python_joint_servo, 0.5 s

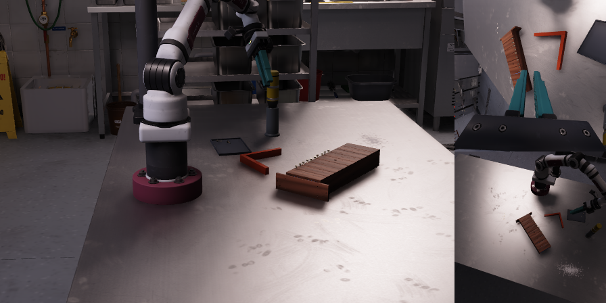R joints -62 47 66 -71 124 2, 279 294 213, 18 -65 -74, -29 68 -67, 12. Camera 49 -1636 621, 6 95 -30, 100 -6 -1
arm.servo_j([-1.091, 0.819, 1.147, -1.234, 2.164, 0.028])
arm.gripper.move(0.012)

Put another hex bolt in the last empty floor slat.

arm.servo_j([-1.195, 0.739, 1.256, -0.803, 1.788, 1.016])
